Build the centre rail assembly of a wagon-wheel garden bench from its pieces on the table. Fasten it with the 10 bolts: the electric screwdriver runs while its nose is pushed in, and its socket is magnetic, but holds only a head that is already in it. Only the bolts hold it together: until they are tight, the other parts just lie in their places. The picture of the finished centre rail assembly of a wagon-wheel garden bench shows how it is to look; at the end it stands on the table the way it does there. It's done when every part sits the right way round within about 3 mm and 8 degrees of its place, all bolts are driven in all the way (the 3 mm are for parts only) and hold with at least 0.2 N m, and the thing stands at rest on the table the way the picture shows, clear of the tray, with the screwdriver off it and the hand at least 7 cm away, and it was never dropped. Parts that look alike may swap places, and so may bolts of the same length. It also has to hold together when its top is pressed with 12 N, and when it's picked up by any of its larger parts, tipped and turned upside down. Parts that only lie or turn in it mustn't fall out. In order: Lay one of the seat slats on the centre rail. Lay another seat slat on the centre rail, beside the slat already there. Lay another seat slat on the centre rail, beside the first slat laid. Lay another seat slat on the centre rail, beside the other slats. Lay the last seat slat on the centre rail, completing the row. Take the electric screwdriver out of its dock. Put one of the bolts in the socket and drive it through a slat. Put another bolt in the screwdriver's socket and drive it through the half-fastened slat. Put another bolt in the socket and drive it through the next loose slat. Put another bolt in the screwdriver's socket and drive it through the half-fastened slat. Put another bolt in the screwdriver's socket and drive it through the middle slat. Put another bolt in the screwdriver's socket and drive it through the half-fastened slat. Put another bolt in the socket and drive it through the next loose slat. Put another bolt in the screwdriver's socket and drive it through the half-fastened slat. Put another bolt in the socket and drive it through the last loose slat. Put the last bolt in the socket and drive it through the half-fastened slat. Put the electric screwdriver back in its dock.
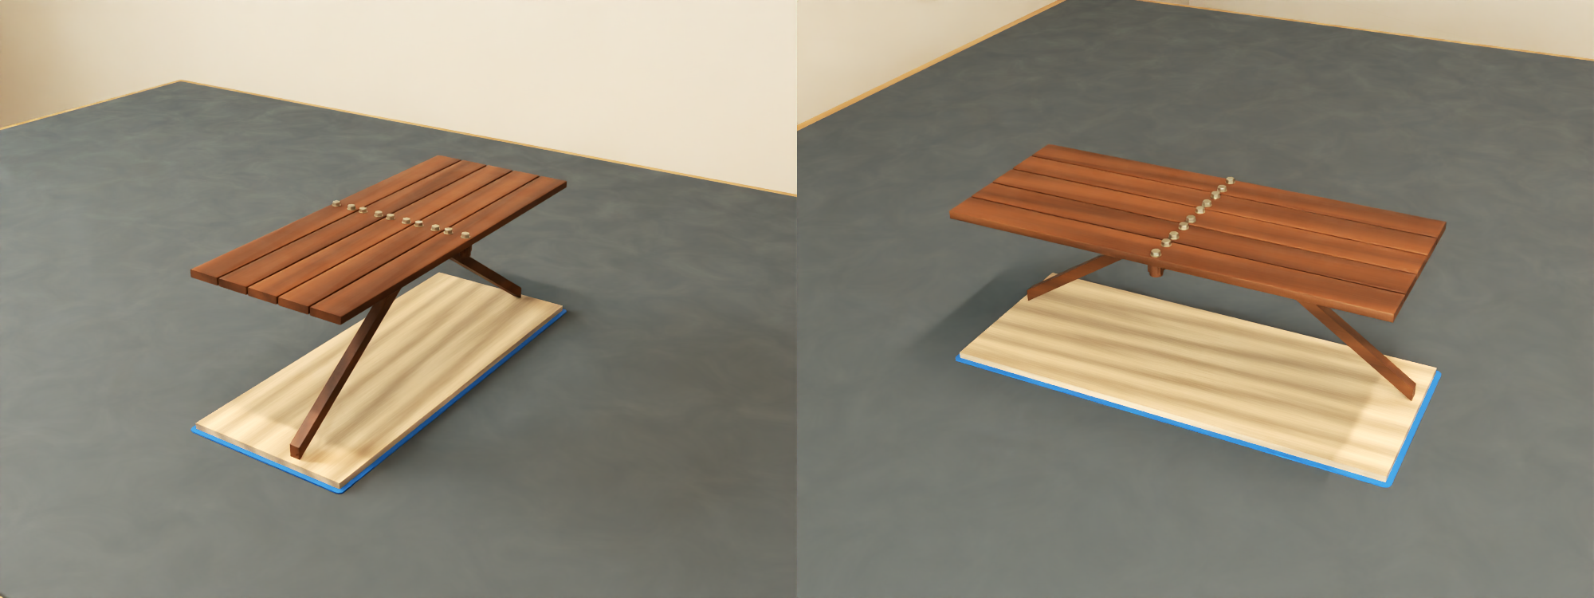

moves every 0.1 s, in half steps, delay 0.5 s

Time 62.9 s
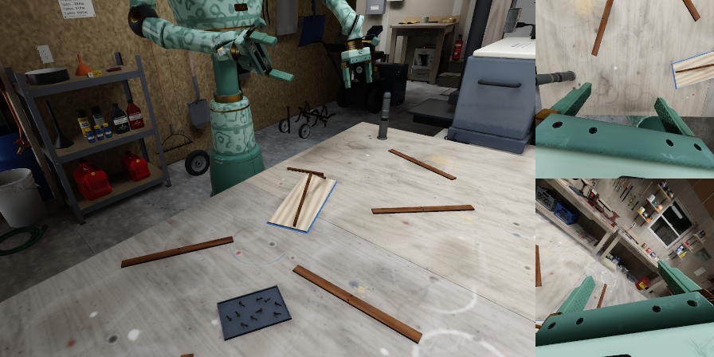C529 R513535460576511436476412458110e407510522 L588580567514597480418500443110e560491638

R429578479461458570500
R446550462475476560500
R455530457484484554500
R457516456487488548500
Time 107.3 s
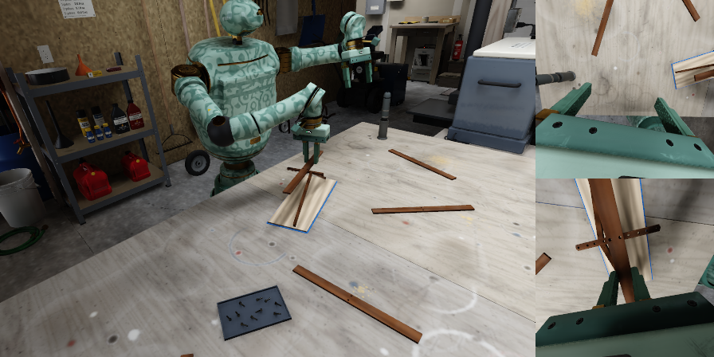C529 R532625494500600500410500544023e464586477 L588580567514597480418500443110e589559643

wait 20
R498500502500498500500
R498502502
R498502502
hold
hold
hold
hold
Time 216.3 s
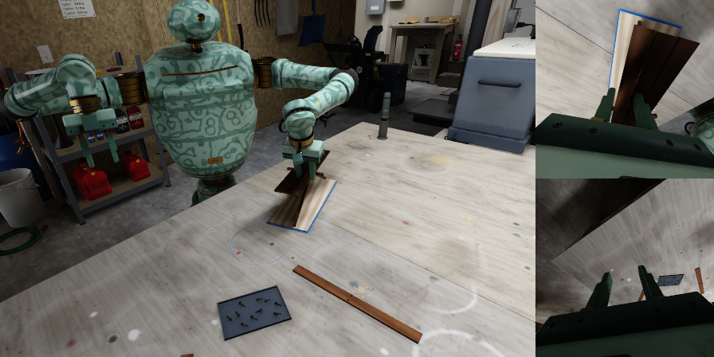C529 R394587431510597477590501544046e325555471 L525623465511597523410500544033e560563511

hold
hold
hold
hold
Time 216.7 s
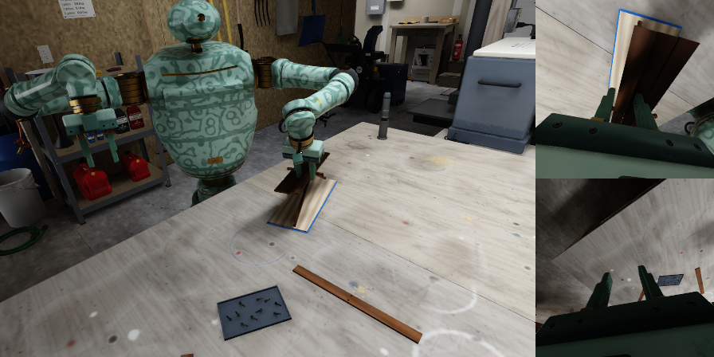C529 R394587431510597477590501544046e325555471 L525623465511597523410500544033e560563511

hold
hold
hold
hold
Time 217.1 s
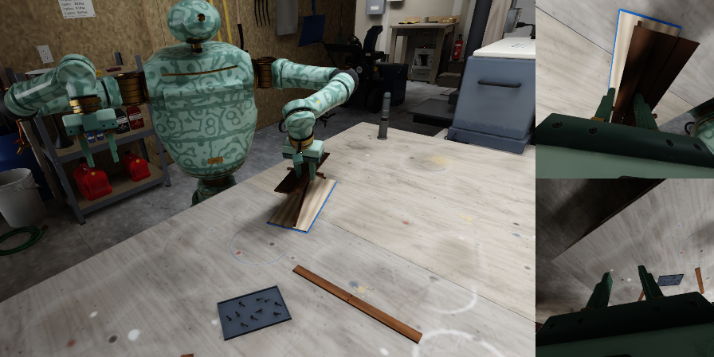C529 R394587431510597477590501544046e325555471 L525623465511597523410500544033e560563511

hold
hold
hold
hold
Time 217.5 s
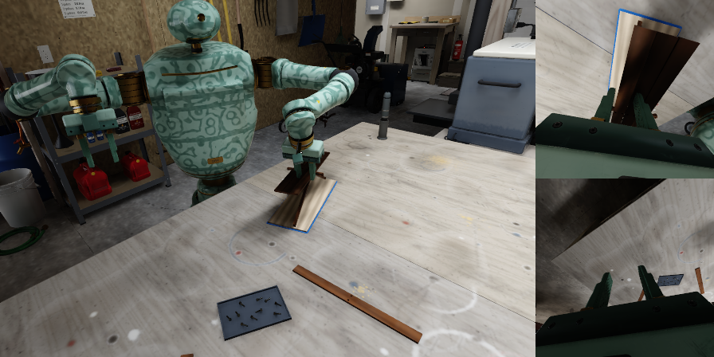C529 R394587431510597477590501544046e325555471 L525623465511597523410500544033e560563511

hold
hold
hold
hold
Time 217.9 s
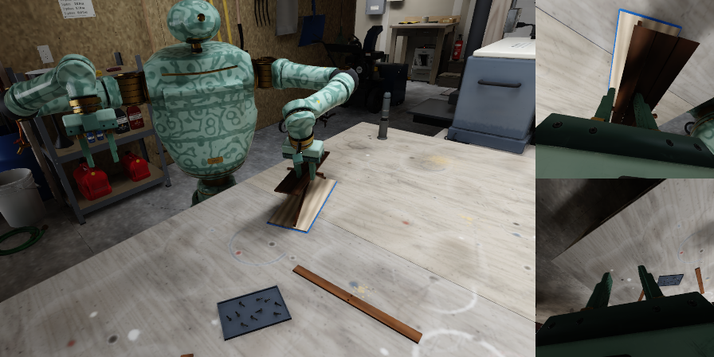C529 R394587431510597477590501544046e325555471 L525623465511597523410500544033e560563511

hold
hold
hold
hold
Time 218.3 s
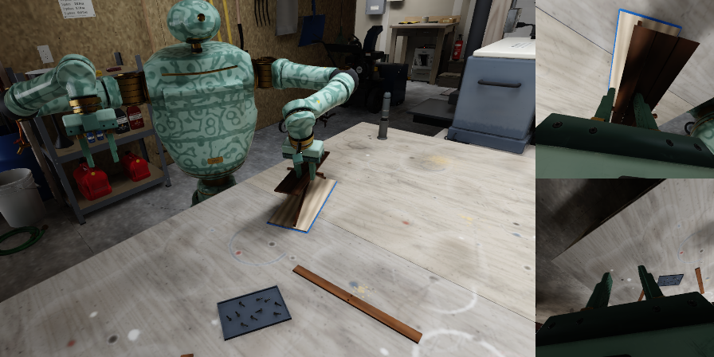C529 R394587431510597477590501544046e325555471 L525623465511597523410500544033e560563511

hold
hold
hold
hold
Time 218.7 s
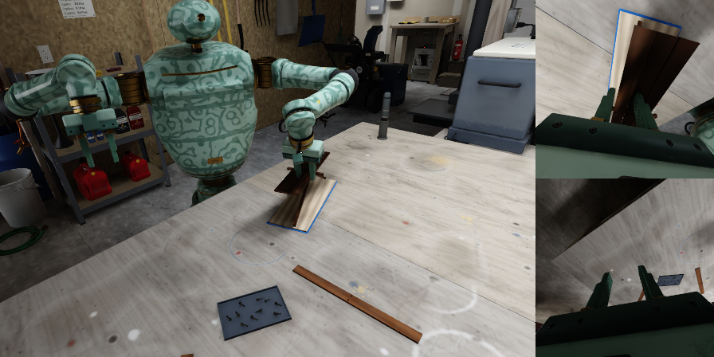C529 R394587431510597477590501544046e325555471 L525623465511597523410500544033e560563511

hold
hold
hold
hold
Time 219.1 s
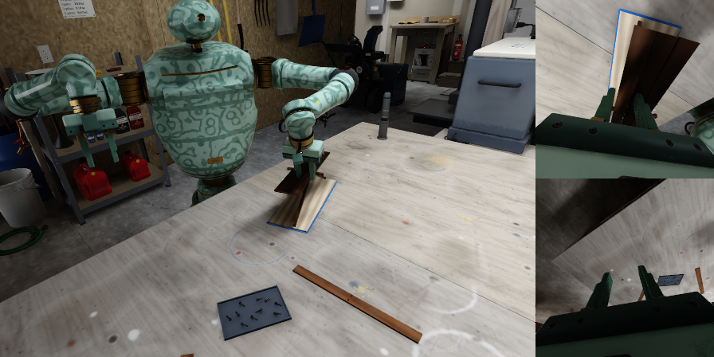C529 R394587431510597477590501544046e325555471 L525623465511597523410500544033e560563511

hold
hold
hold
hold
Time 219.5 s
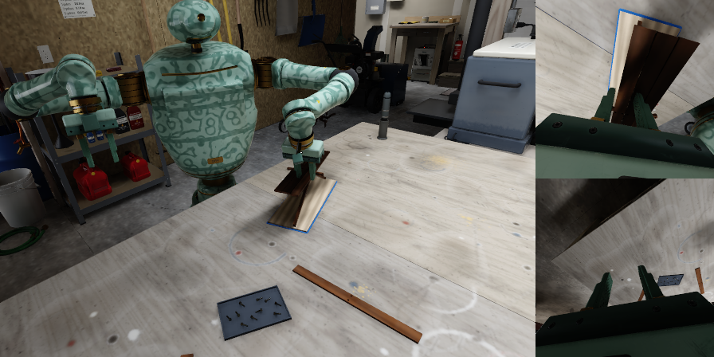C529 R394587431510597477590501544046e325555471 L525623465511597523410500544033e560563511

hold
hold
hold
hold
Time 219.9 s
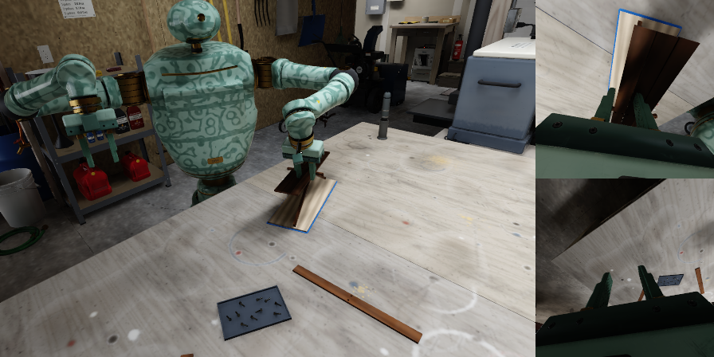C529 R394587431510597477590501544046e325555471 L525623465511597523410500544033e560563511

hold
hold
hold
hold
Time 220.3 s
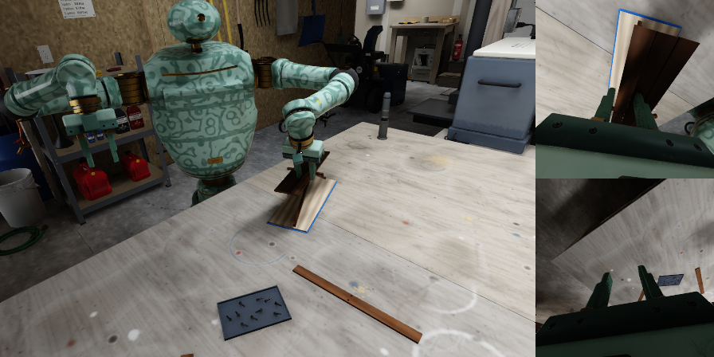C529 R394587431510597477590501544046e325555471 L525623465511597523410500544033e560563511

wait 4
L500498502500500500503
L500488500
L500474500500500500504
L505460497498504502500
L511450494495512503500
L527464485492530509500
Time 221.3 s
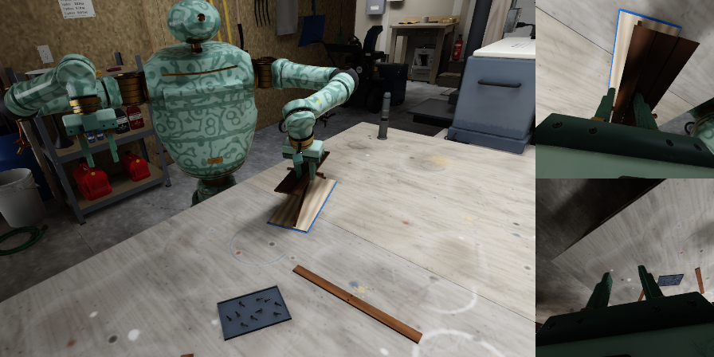C529 R394587431510597477590501544046e325555471 L525623465511597523410500544035e560563511

L545490476490548512500
L556510472486558512500
L562516471484564509500
L565518467482566507500
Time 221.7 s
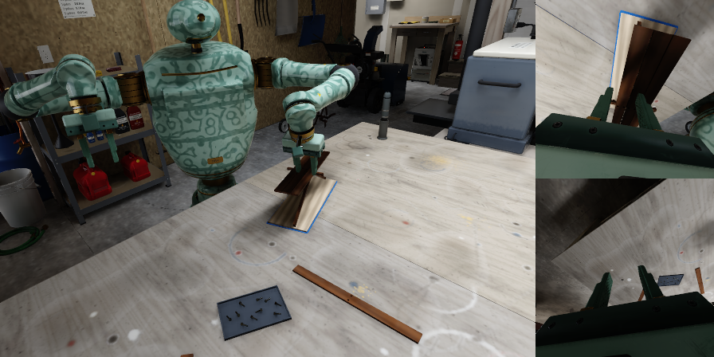C529 R394587431510597477590501544046e325555471 L526617464511597521411500546040e560560511

L567518466483568503505
L568518464484568497500
L570518464485568491500
L570516464486568487500
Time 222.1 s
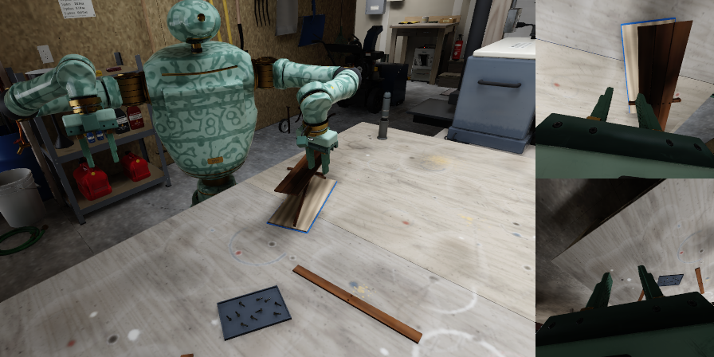C529 R394587431510597477590501544046e325555471 L535615459508599509433498574040e564563516

L571516466489568484500
L571516466494566479500
L571516466496566475500
L567516468499562473504
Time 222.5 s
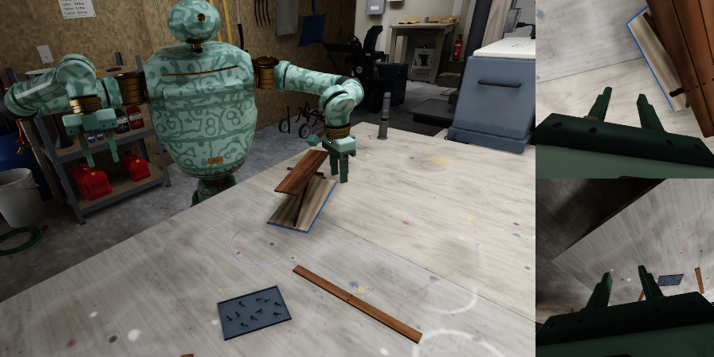C529 R394587431510597477590501544046e325555471 L549619451507600495477507597045e566572522

L564516471501558474500
L551514477502548476497
L535510484503534482500
L520504491502518490500
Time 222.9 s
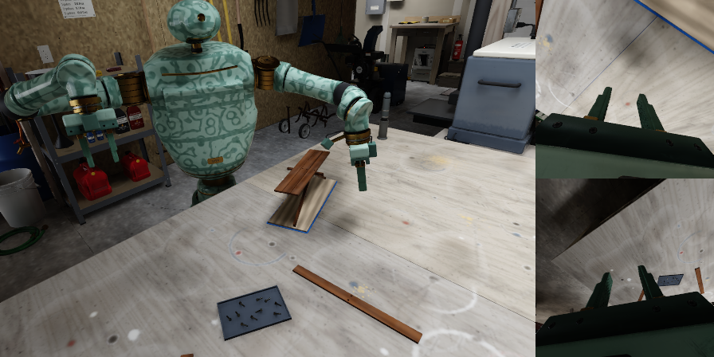C529 R394587431510597477590501544046e325555471 L565623444514598484527512596045e566578524

L507500497499506496500
hold
hold
L500500500
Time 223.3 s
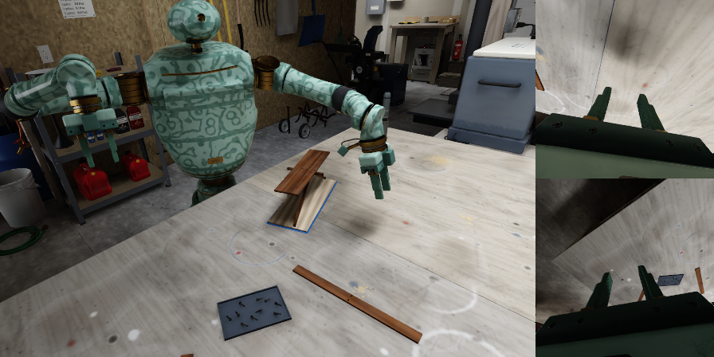C529 R394587431510597477590501544046e325555471 L577626438522595479563503578046e565581522

hold
hold
hold
hold
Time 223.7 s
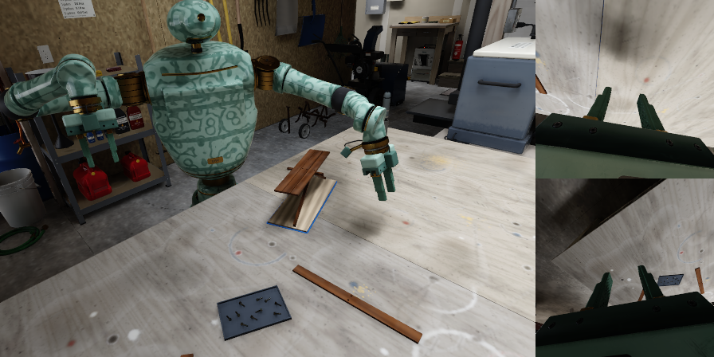C529 R394587431510597477590501544046e325555471 L579626438524594478567501575046e564581522

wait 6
B501498500
B504493500
B507487500
B511481500
B514475500
B517469500
B519464500
B521461500
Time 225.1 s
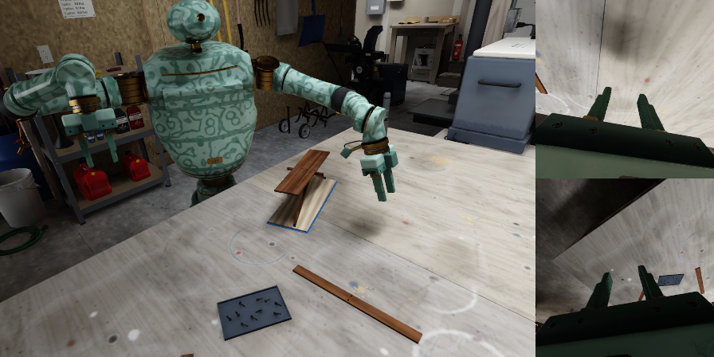C529 R394587430510597477590501544046e324555470 L578627437524594477567501575046e563581521

B523458500
B525456501
B525455501
B524456500
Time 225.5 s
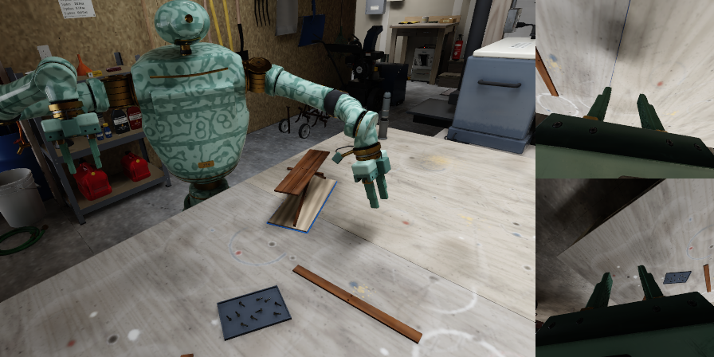C529 R385587422510597477590501544046e316555461 L570627428524594477567501575046e555581513

B523458500
B522460500
B520463500
B517468500
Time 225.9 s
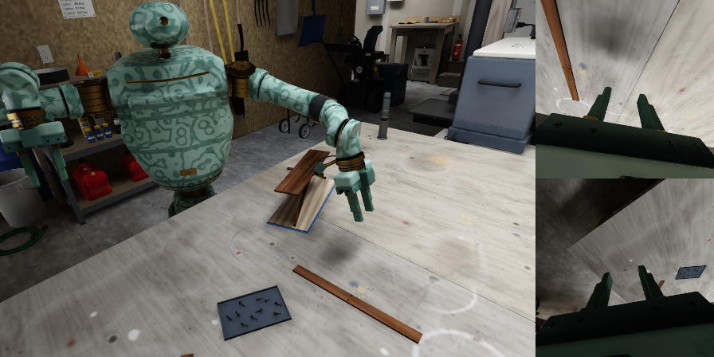C529 R371587407510597477590501545046e302555447 L555627414524594478567501575046e541581499

B514474500
B511480500
B508486500
B505492500
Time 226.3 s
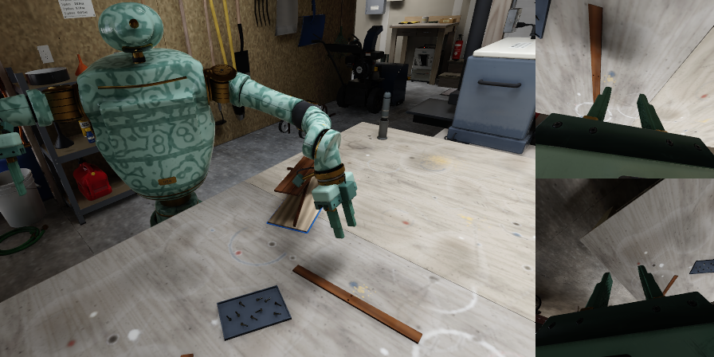C529 R356587393510597477590501545046e287555433 L541627400524594478566501575046e526581484

hold
hold
hold
hold
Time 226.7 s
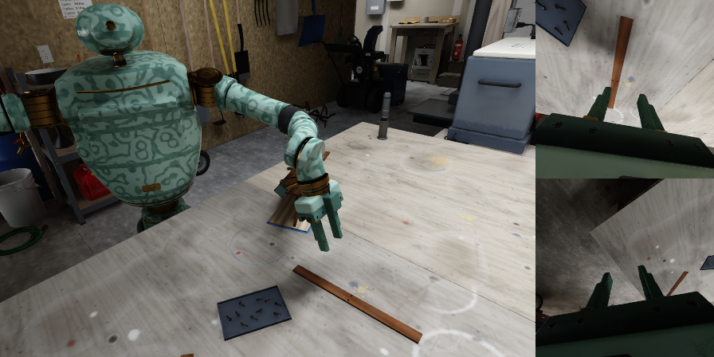C529 R347587384510597477590501545046e278555423 L531627390524594478566501575046e517581475

hold
hold
hold
hold
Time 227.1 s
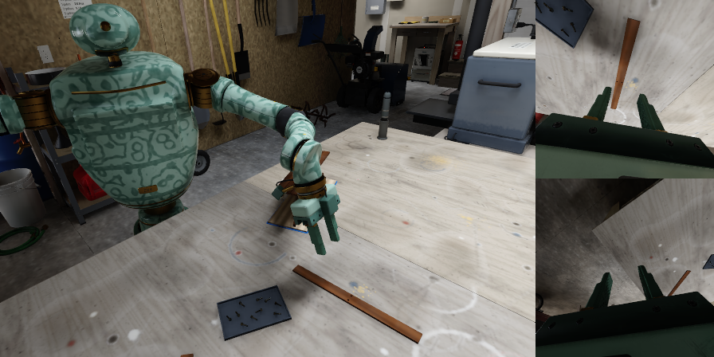C529 R346587382510597477590501545046e276555422 L530627389524594478566501575046e515581473

hold
hold
hold
hold
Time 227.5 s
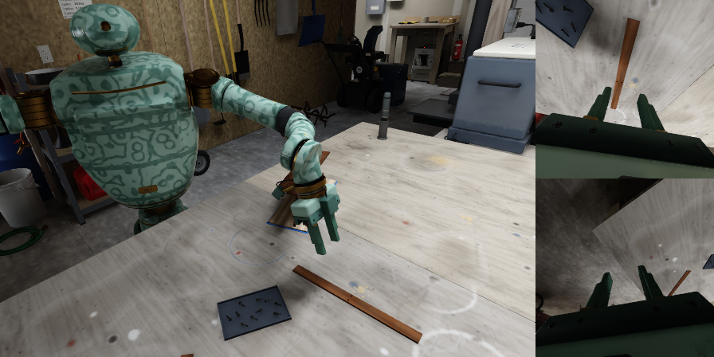C529 R346587382510597477590501545046e276555422 L530627389524594478566501575046e515581473

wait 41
L500500500
L498512498
L497528493
L496550487
L495566481
L497560483
L498546489
L498522498
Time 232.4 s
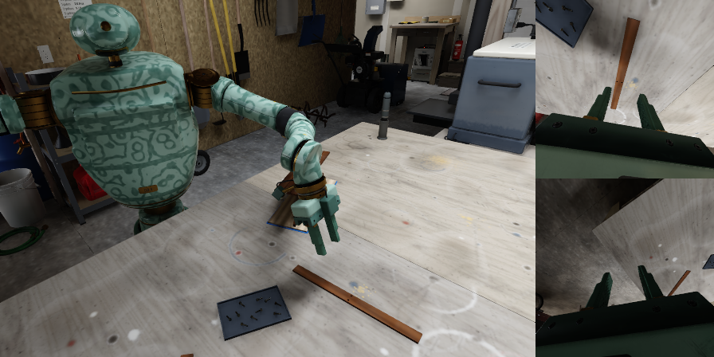C529 R346587382510597477590501545046e276555422 L530628388524594478566501575046e515582473

L498508500
hold
hold
hold
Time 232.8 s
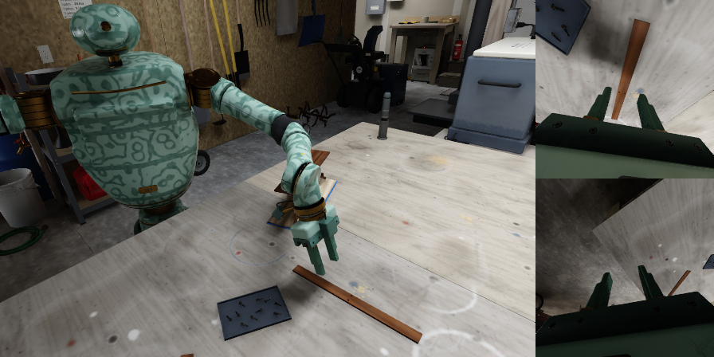C529 R346587382510597477590501545046e276555422 L529640385524595478566501575046e511587470

L502498502
hold
hold
hold
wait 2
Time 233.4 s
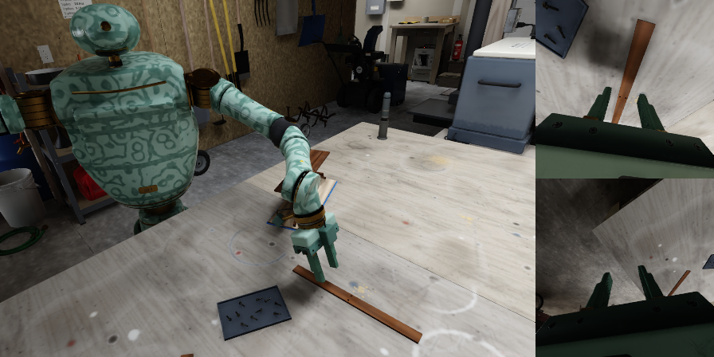C529 R346587382510597477590501545046e276555422 L529643384524594478566501575046e510588469

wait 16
L500500502500502500496
L502508502
L504518503500500500496
L504526503
L503528505
L501528506500498500500
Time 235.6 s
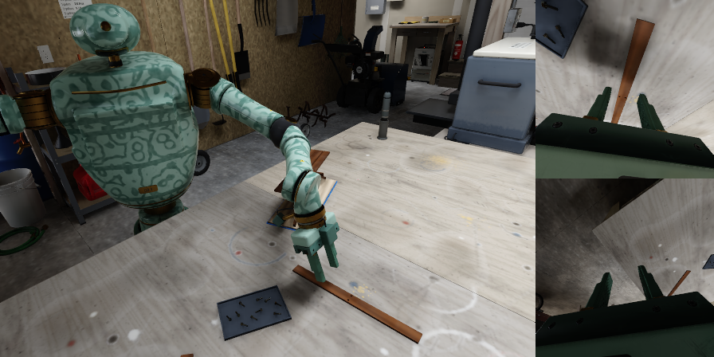C529 R346587382510597477590501545046e276555422 L529643385524594478567501575043e510588469

L499526504
L498522502
L498518502500500500503
L500510502
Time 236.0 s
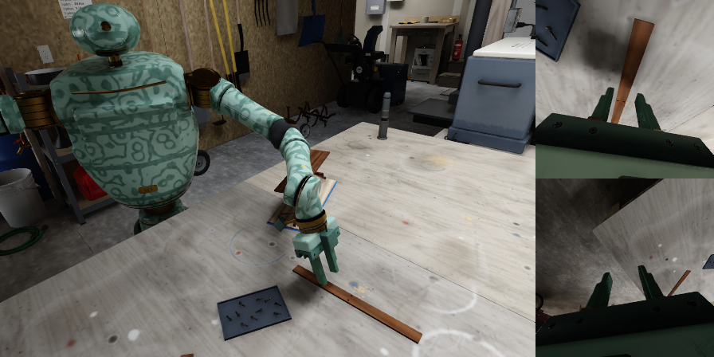C529 R346587382510597477590501545046e276555422 L530647385524594478567501574038e510589469

L502502502500500500495
hold
hold
hold
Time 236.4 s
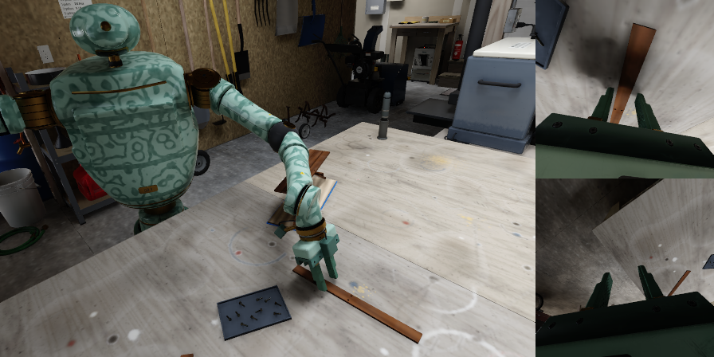C529 R346587382510597477590501545046e276555422 L530653386524595478566501575038e509591469

hold
hold
hold
hold
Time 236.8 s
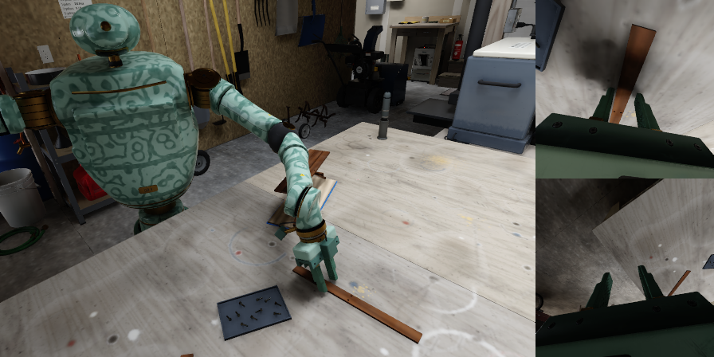C529 R346587382510597477590501545046e276555422 L530653386524595478566501575036e509592469

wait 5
L500502502
L500504502
L500506502
L500506500
L500498500
hold
hold
hold
hold
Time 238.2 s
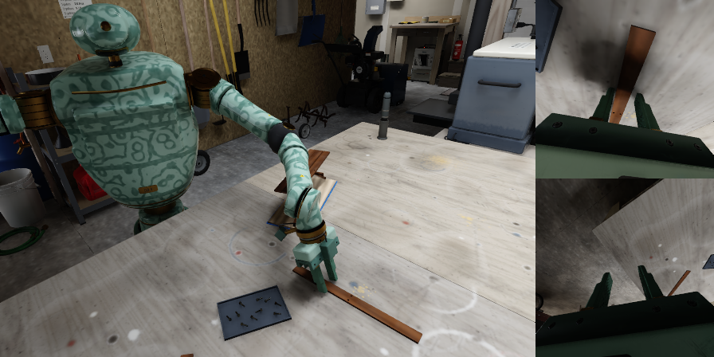C529 R346587382510597477590501545046e276555422 L530654386524595478566501575036e509592469

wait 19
L500498500
L500496500500500500474
hold
L500498500
hold
hold
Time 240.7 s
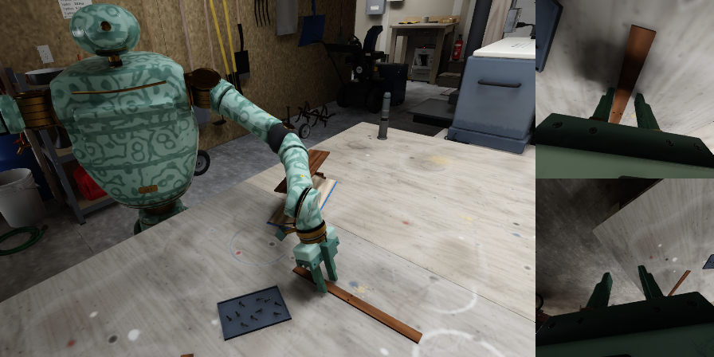C529 R346587382510597477590501545046e276555422 L530654386524595478566501575036e509592469

L500498500500500500490
hold
hold
hold
hold
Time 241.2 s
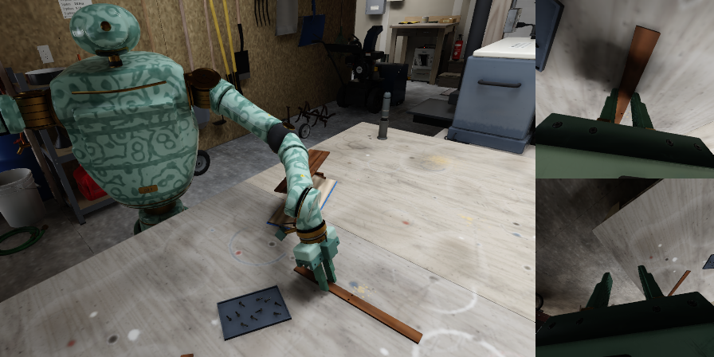C529 R346587382510597477590501545046e276555422 L530654386524595478566501575023e508592469

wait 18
L500498502
L498486502
L498470502
L491456504498496502500
L482452509497492506500
L464452518496482513500
L444452526492472523500
L429450534493462527500
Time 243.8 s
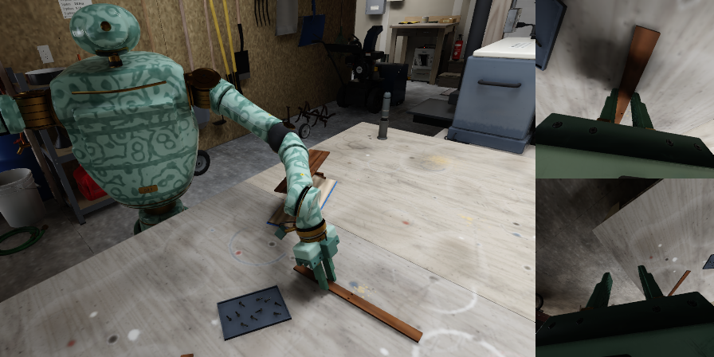C529 R346587382510597477590501545046e276555422 L530652386524595478566500575023e509592469

L417450540497456530500
L411448541501454527500
L409446540506454523500
L413448541509454518500
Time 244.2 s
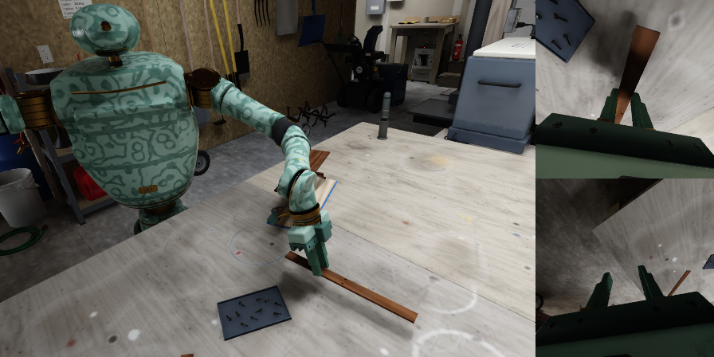C529 R346587382510597477590501545046e276555422 L524642388520595477558507581023e512589472

L415452541514452515500
L417450542517450509500
L415446541517450505500
L413442543518450499500
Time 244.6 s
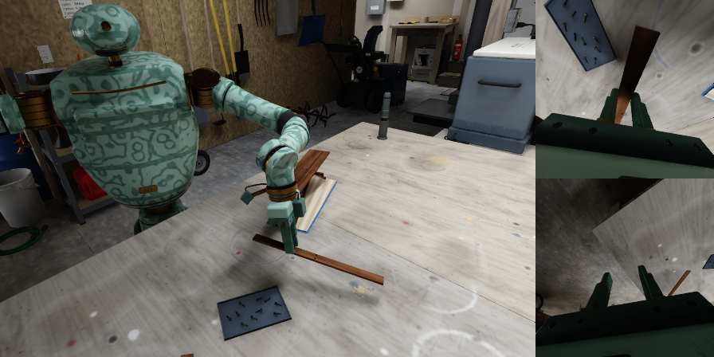C529 R346587382510597477590501545046e276555422 L507631396509597479528518594023e516586478

L414442547520448491500
L420444548519448485500
L427448545517452483500
L445458535513462484500
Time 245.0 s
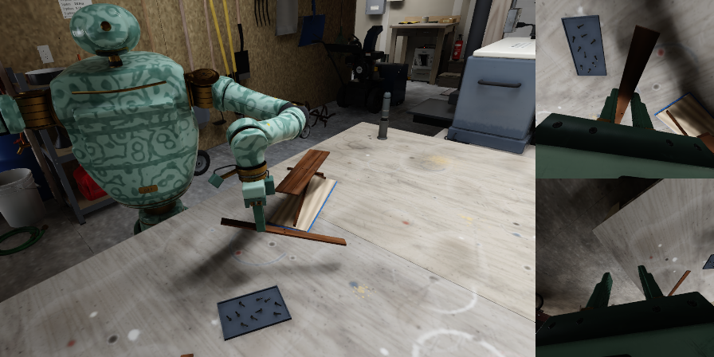C529 R346587382510597477590501545046e276555422 L489621405507599490491510599023e517579475

L461470523508472489500
L479484512505484495500
hold
hold
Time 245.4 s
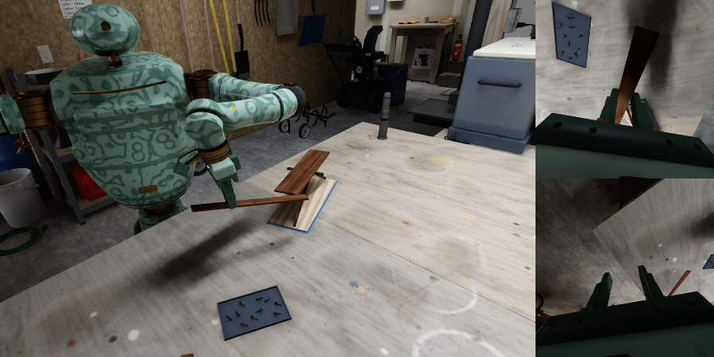C529 R346587382510597477590501545046e276555422 L472609415515599506456501590023e513563465

hold
hold
hold
hold
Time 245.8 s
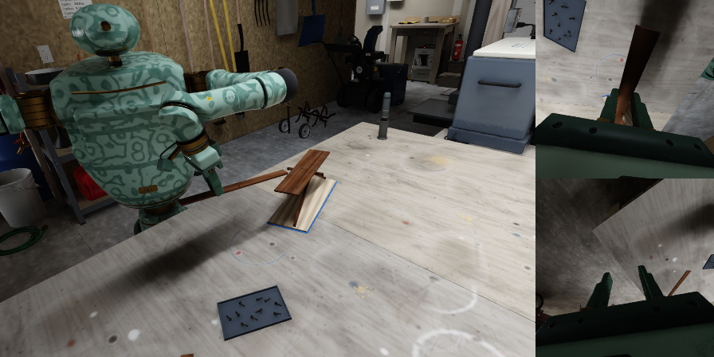C529 R346587382510597477590501545046e276555422 L465604419520597514441500581023e508551459

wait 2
B500501507
B499502520
B498504535
B498506548
L502498502 B497507559
B496508567
